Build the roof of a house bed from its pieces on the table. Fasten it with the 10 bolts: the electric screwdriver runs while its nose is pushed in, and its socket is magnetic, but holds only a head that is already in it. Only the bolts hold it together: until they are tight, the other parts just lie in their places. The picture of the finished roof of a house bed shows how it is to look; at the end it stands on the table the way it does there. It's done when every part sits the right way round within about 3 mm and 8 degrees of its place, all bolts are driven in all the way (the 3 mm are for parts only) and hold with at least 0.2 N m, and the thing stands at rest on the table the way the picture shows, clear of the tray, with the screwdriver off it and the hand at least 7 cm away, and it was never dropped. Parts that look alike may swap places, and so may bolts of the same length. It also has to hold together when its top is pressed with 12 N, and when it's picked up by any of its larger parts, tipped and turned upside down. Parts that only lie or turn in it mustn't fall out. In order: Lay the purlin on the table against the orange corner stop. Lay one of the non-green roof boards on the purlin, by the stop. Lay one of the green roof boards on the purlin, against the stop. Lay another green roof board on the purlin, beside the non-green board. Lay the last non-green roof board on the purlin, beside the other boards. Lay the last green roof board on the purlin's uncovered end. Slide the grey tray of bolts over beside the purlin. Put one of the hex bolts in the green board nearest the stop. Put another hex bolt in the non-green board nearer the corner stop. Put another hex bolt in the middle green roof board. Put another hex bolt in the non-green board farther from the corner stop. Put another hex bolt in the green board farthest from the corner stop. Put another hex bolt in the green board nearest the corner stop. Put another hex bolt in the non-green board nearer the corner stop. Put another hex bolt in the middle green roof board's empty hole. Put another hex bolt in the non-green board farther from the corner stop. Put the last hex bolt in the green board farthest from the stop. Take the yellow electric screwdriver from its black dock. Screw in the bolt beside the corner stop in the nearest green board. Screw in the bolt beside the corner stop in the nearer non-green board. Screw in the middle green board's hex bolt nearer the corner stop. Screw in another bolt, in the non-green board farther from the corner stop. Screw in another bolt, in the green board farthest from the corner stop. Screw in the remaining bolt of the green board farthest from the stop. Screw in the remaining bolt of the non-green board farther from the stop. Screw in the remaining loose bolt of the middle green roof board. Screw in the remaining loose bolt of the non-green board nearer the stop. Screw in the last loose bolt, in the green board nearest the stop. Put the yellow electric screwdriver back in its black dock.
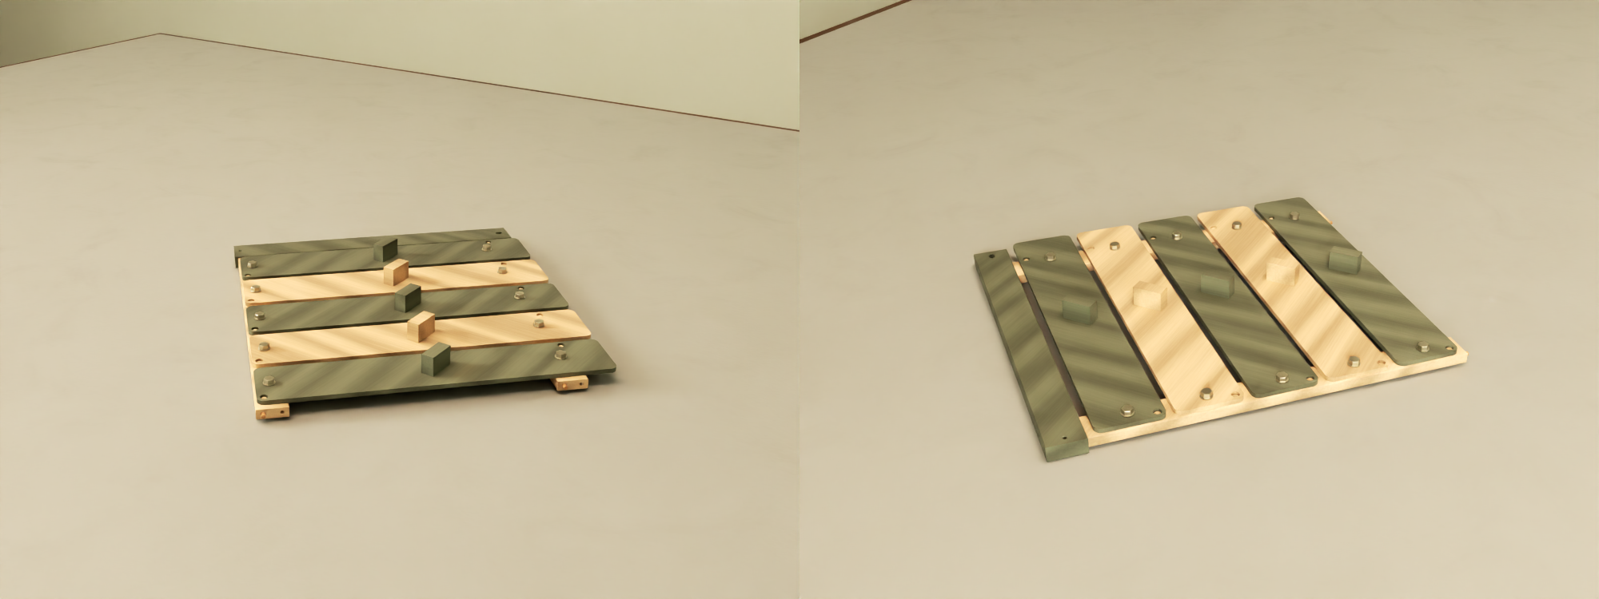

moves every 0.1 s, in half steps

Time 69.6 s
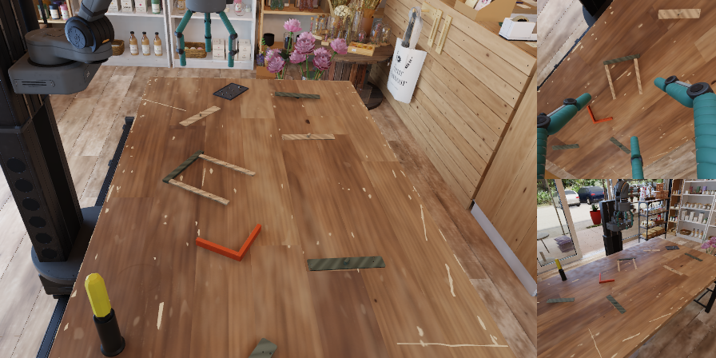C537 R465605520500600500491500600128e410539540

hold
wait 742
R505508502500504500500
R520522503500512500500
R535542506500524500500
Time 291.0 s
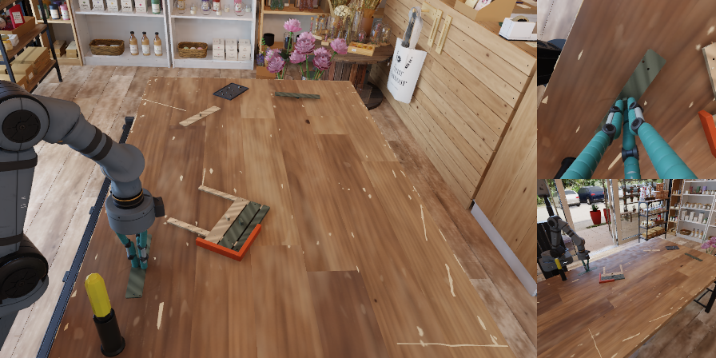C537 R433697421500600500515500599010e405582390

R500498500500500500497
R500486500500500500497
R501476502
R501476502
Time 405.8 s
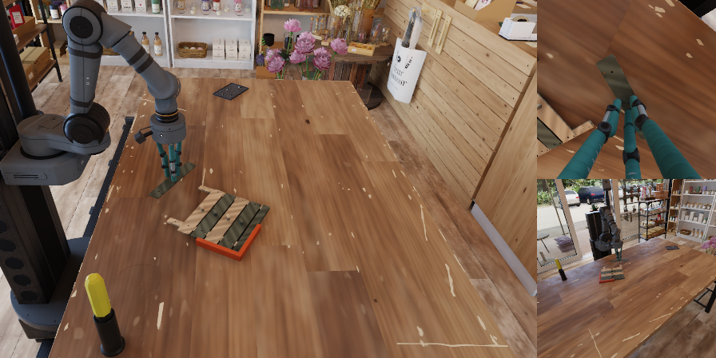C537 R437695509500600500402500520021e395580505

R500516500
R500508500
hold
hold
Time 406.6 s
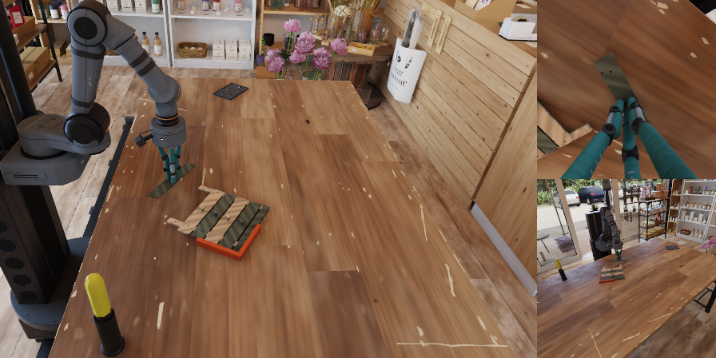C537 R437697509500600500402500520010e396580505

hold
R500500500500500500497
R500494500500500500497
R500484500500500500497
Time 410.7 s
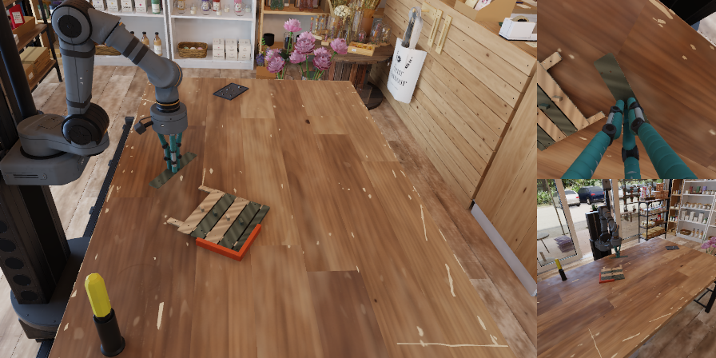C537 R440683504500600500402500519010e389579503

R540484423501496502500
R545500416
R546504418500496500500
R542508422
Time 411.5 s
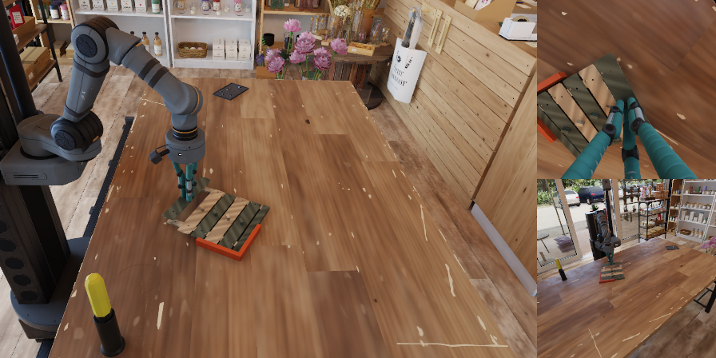C537 R454688476498600500401498515010e405584488

R505524493
R502518499
R500514500
R500510500
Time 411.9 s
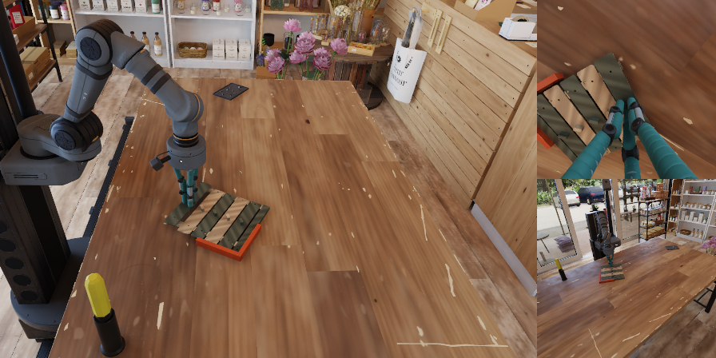C537 R455692475499600500401499515010e408586487

R502506499
hold
hold
R500502500
R500502500
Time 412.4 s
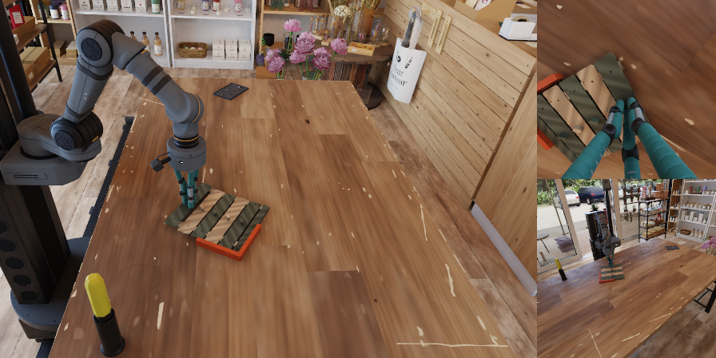C537 R455693475499600500401499515010e408586487

hold
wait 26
R502500499
R502502499
R501506497
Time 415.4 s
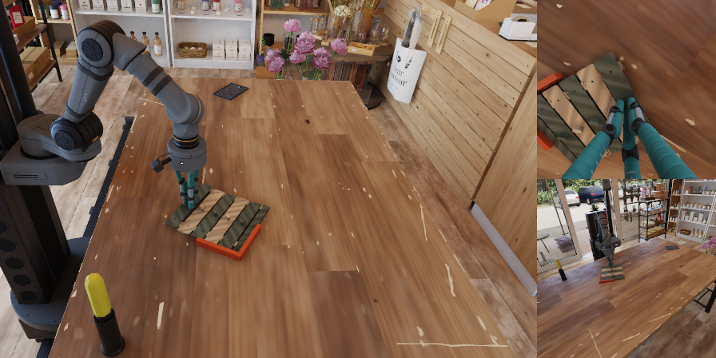C537 R455693475499600500401499515010e409586487

R501506497501498497500
R500506500
R501504502500500500500
R501504502
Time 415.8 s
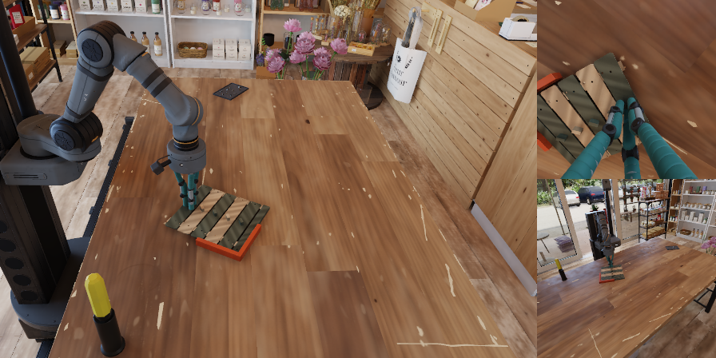C537 R455695475500600500401500514010e409586487

hold
R497502499
R498504501
R498504501
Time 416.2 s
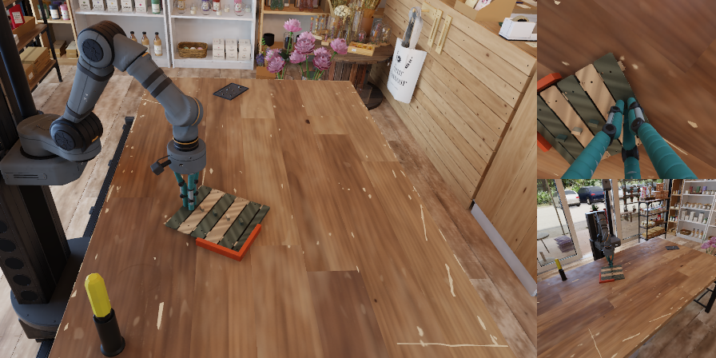C537 R455695475500600500401500514010e409586487

R500500500
hold
hold
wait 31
R500498500503500501500
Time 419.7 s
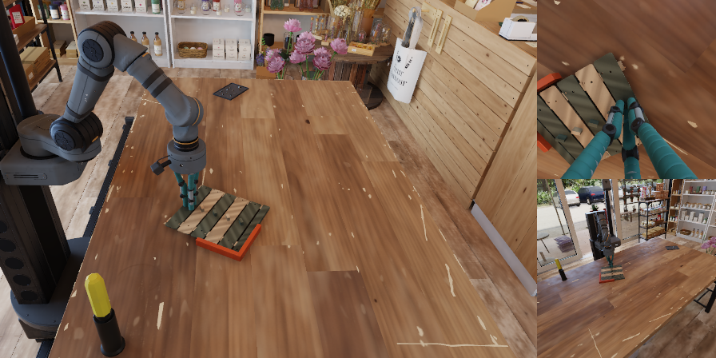C537 R455695475500600500401500514010e409586487

hold
R500498500
hold
R500500500
hold
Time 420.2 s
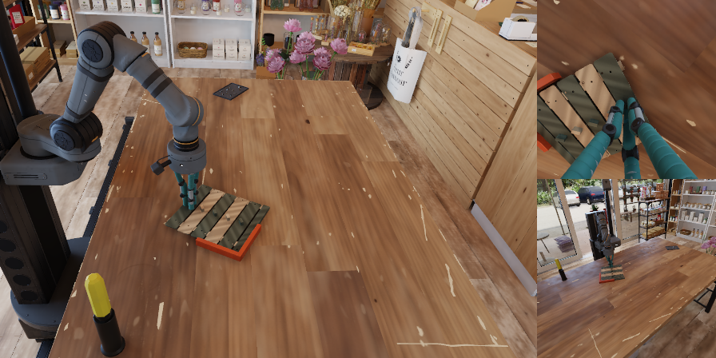C537 R455694475499600501401499514010e409586486

R498502501
hold
R500502500
R502502499
R502504499
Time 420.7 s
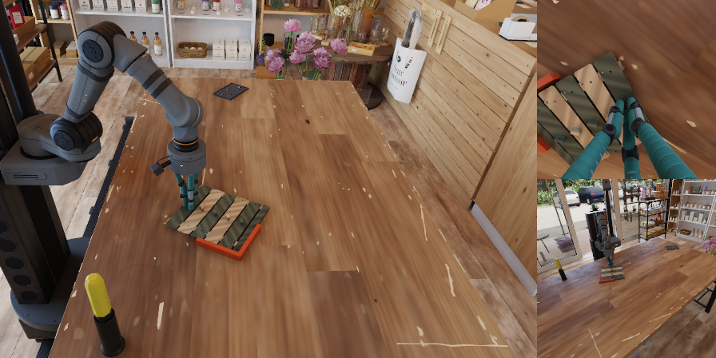C537 R455695475499600501401499514010e409587486

hold
R500500500
hold
hold
hold
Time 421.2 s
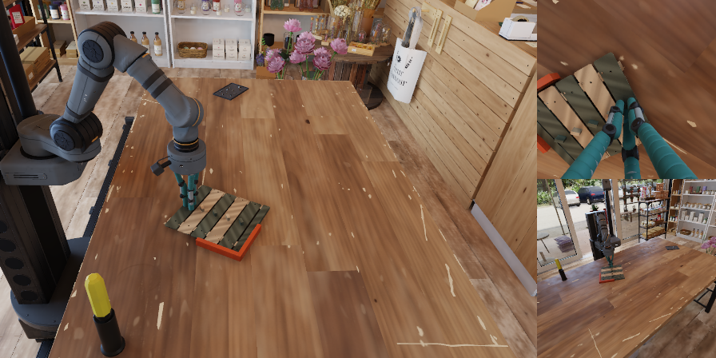C537 R455695475499600501401499514010e409587486

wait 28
R502500499500500500508
hold
hold
hold
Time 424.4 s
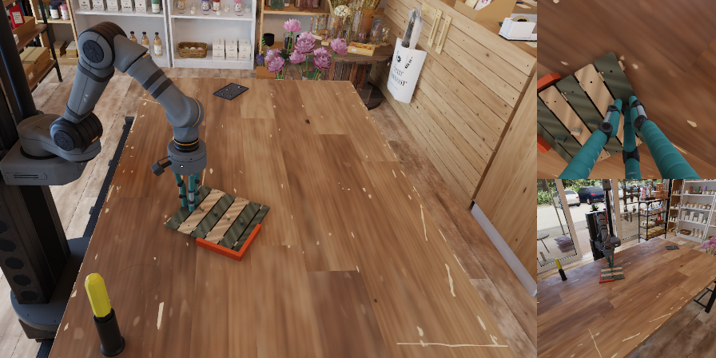C537 R455695475499600501401499514018e410587486

hold
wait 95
R500498500
R500488500
R500472500
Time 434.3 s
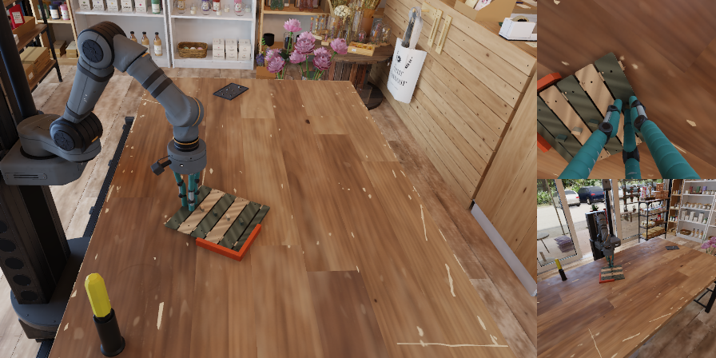C537 R455694475499600501401499514018e409586486

R500454504499502498500
R500438509499502498482
R501446531502504499500
R503464560504506500500
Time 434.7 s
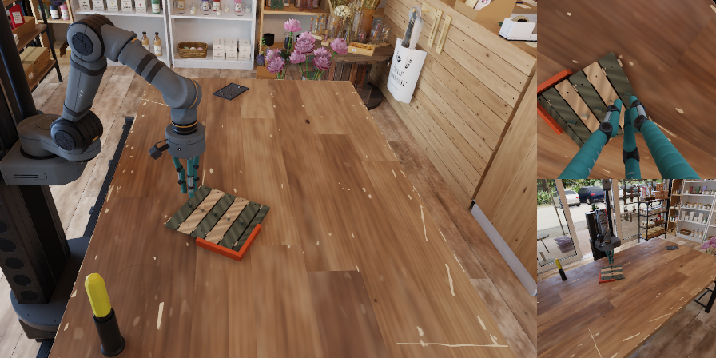C537 R455682478501600501401501516018e403583489

R508482585507510501500
R513492598508512498500
R512498601510512497500
R509502600510510497500
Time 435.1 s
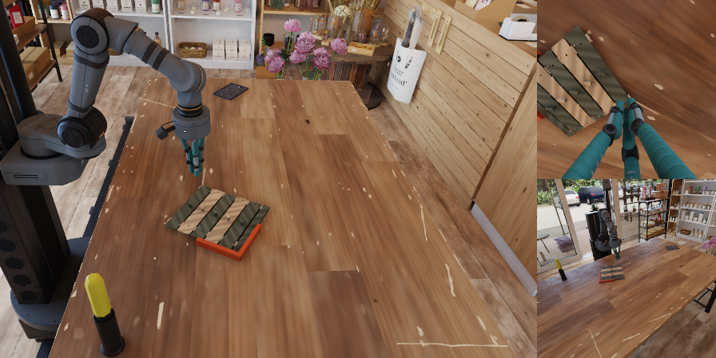C537 R458680498502600506403501524004e402582498

R509502600510510497500
R510500602508512498500
R508500603509512500500
R504500603511512499500
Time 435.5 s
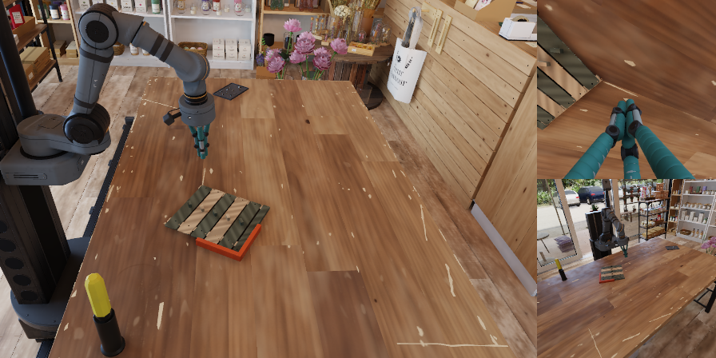C537 R460680521504599512405500533002e403582507

R504500603510512497500
R507498604510510497500
R508496603511510499500
R508496603511512499500
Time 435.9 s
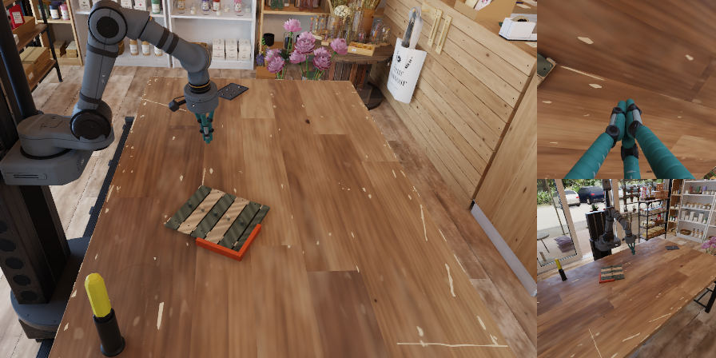C537 R461680544507598518409499541002e404582516

R508498603511512499500
R511500603510510497500
R510502602510510497500
R510502602511512499500
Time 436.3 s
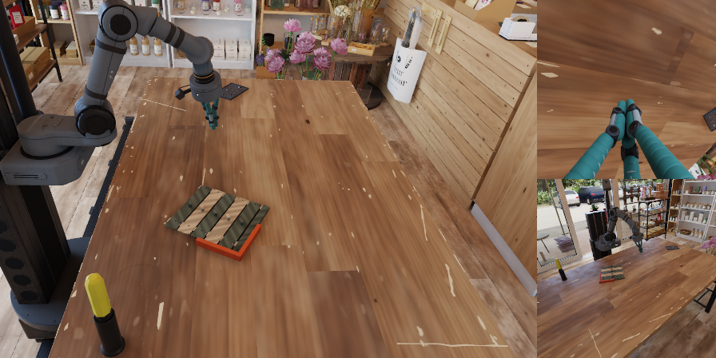C537 R463680567510597524413497548002e407584527

R510500602511512499500
R511500599511510499500
R508498598511510499500
R506498597511512499500
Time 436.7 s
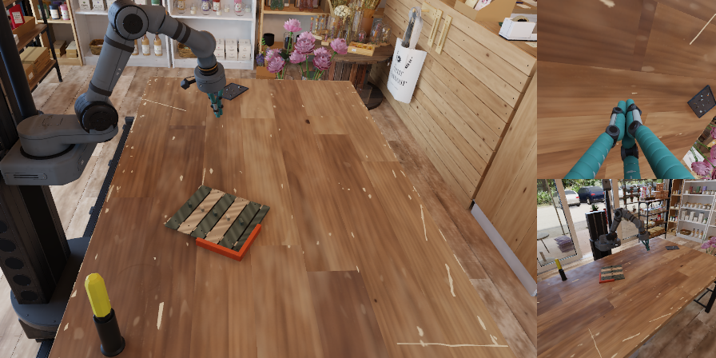C537 R465680590512595530417493556002e410587539

R506500597511512499500
R507502601511510499500
R510500602512510500500
R511496603512510500500
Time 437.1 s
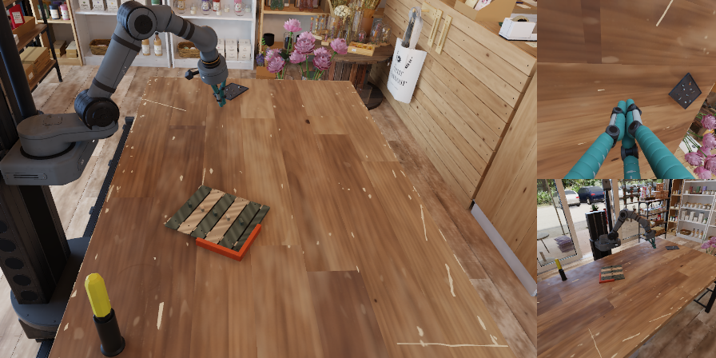C537 R466680612514592536422488562002e412591552

R510498602511512499500
R507500604511512499500
R507502604511510499500
R508504603512510500500
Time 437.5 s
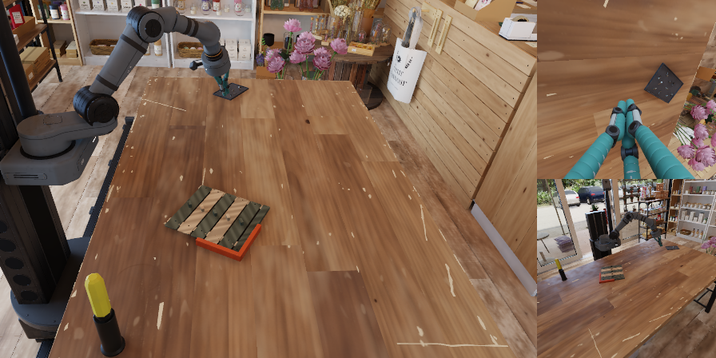C537 R467680635516590541428483567002e414598566

R511502599512510500500
R512500596512510500500
R511508583511510499500
R511524565508508498500
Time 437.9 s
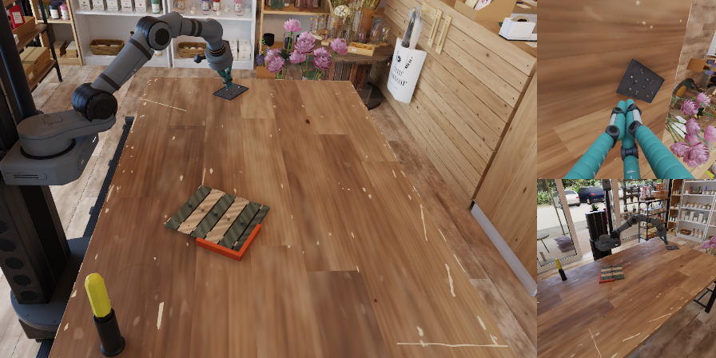C537 R469681656518587546433477571002e416609579

R508536544506504499500
R506544524
R505544509502502499500
R503538501
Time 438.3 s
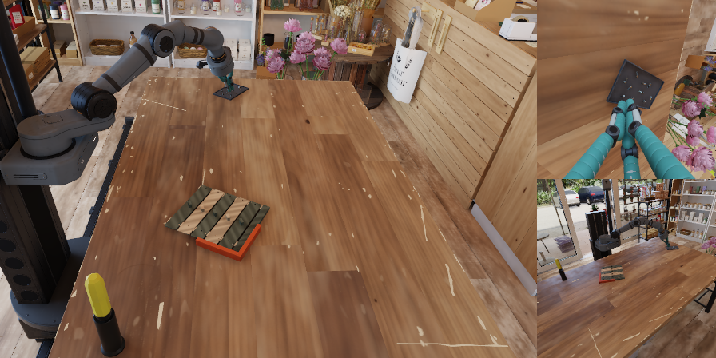C537 R470690663519586548435475572002e417616584

R504522498
R503510496
hold
hold
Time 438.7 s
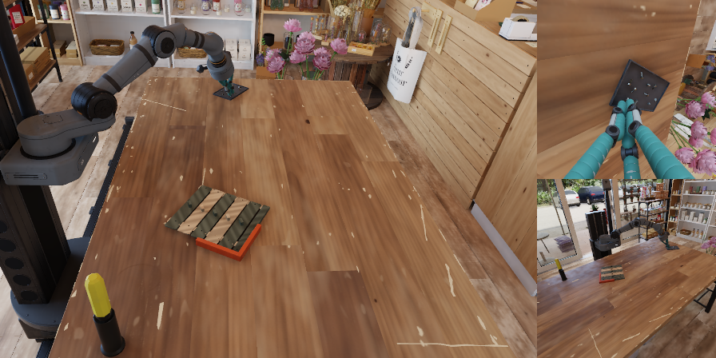C537 R470693662520586548435475572002e417617584

hold
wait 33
R501504502
R501508502
R502508499
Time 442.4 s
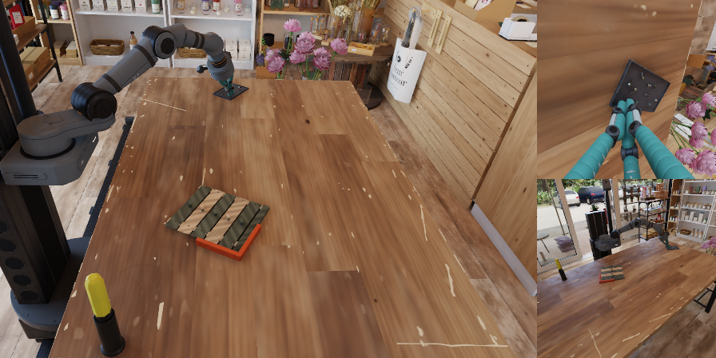C537 R470694663520586548435475572002e418617585

R501506497
R502506499
R501506502
hold
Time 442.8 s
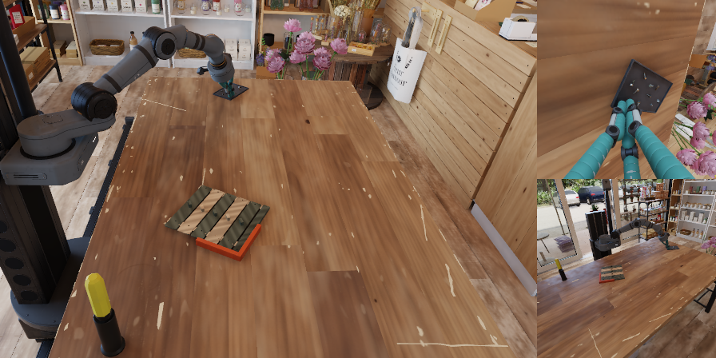C537 R471696662520586548435475572002e418618585

R498502501
hold
hold
hold
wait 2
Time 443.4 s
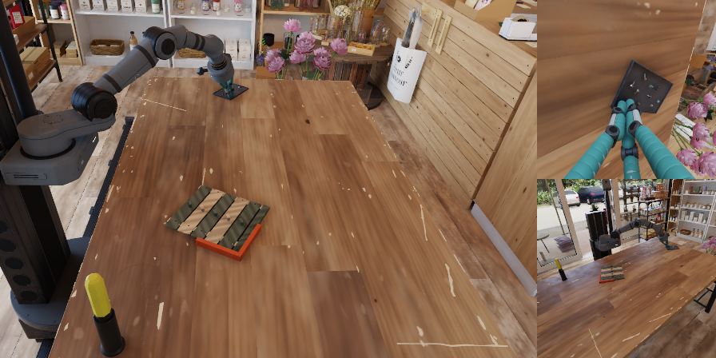C537 R471696662520586548435475572002e418618585

R501502497501498502500
R502504495
R503506489
R503508480
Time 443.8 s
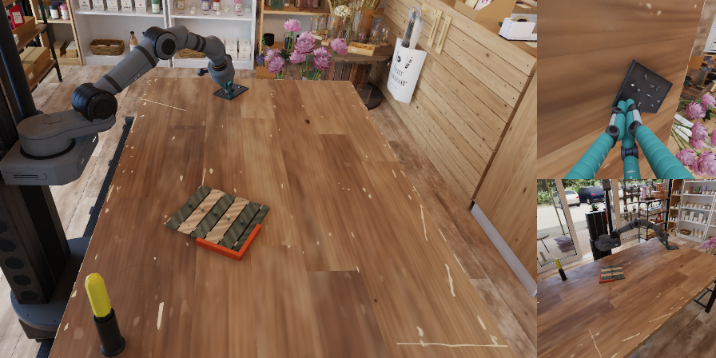C537 R471696662519585550434473571002e419617583

R504510470
R504510466496498502500
R507512462
R509514454
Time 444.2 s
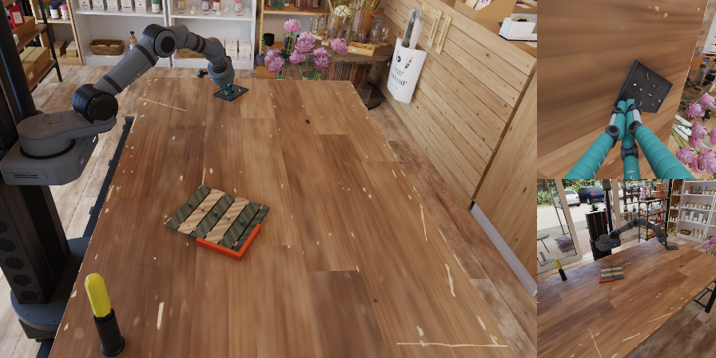C537 R471696657518584550433473569002e419614580

R509512458
R507512462495500503500
R507512462
R508512461496500500500
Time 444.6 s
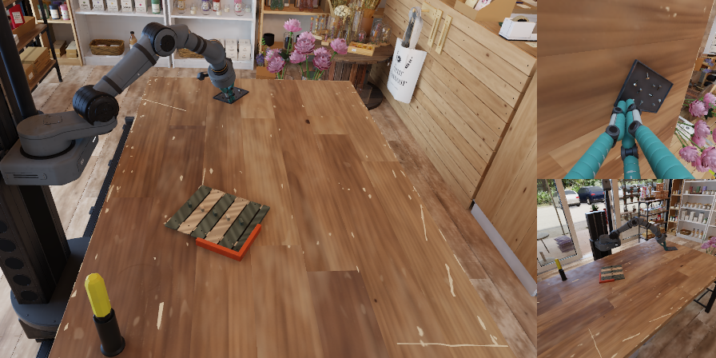C537 R472696651518585550433473569002e420612575

R507512459
R507512459496500502500
R508512461
R507512462
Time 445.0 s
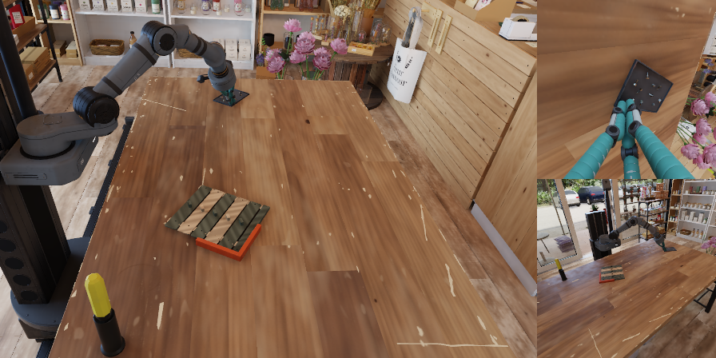C537 R473696645518585550432473569002e421609571

R507512462496500502500
R507510459
R507512459
R507512462496500500500
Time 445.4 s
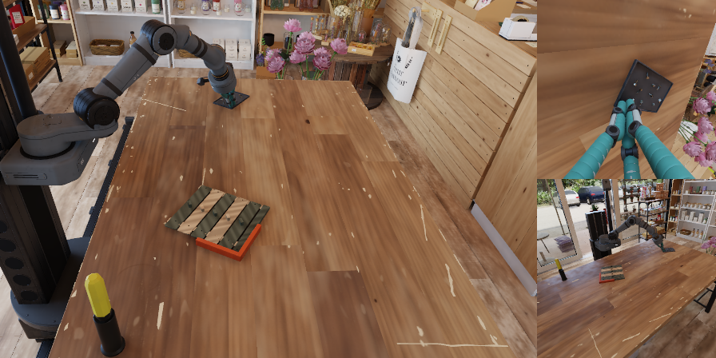C537 R473696639517584551432473568002e422607567

R507510462
R507512462496500502500
R507512462
R508512461
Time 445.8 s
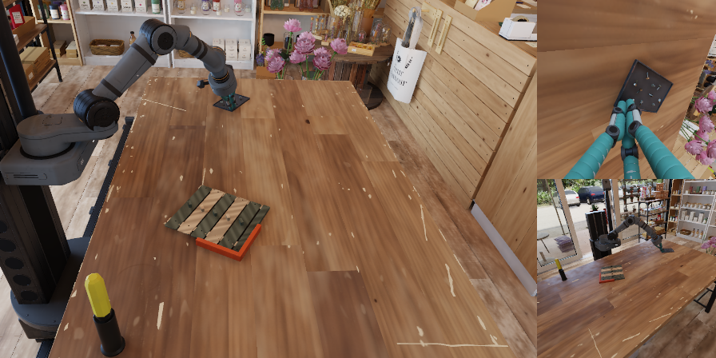C537 R474696634517585551432473568002e423605563

R508512461
R507512462
R506512460496500502500
R507512459
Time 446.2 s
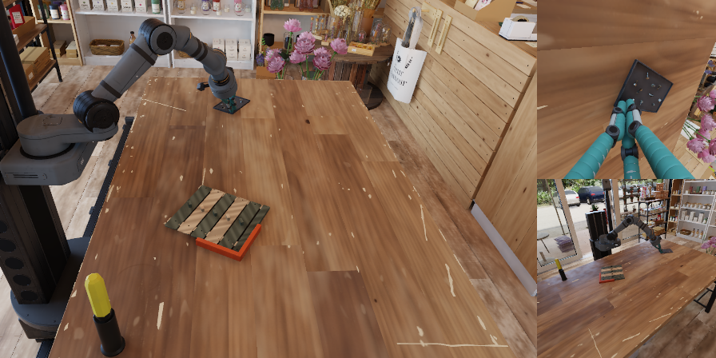C537 R475696628517585551431473568002e423604558

R507512459
R507510462496500500500
R507510462
R507510462
